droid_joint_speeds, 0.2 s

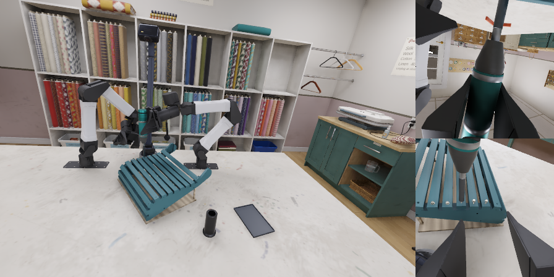R joints 127 6 130 83 148 -71, 90 -64 143, 88 25 -41, 42 -83 38, 62. L joints 85 -40 137 9 109 4, 141 -10 229, 41 -87 -26, 91 42 3, 37. Camera 990 135 556, -91 18 -37, 15 98 11

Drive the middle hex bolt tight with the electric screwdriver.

[0.00, 0.00, 0.00, 0.00, 0.00, 0.00, 0.18, 0.00, 0.00, 0.00, 0.00, 0.00, 0.00, 0.63]
